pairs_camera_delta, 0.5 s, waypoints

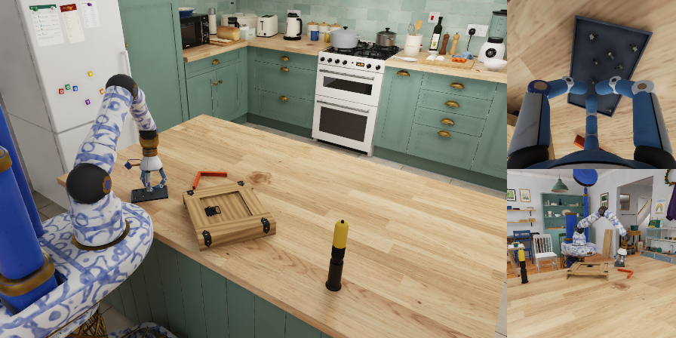R -422 88 1568, -1 96 26, 6 -26 96, 15, tips 0 -16 133, 13 8 132, -13 8 133. Base. Camera 868, 0 -87 -49

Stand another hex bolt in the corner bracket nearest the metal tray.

position x=-4 y=+12 z=+2 rotation rx=-5.7 ry=-0.1 rz=+0.4 grip=+1 thumb thumb_x=+0 thumb_y=+0 thumb_z=-1 index index_x=-1 index_y=-1 index_z=+0 middle middle_x=+0 middle_y=+0 middle_z=+0 | base forward=+0 left=+0 turn_left=+0.0
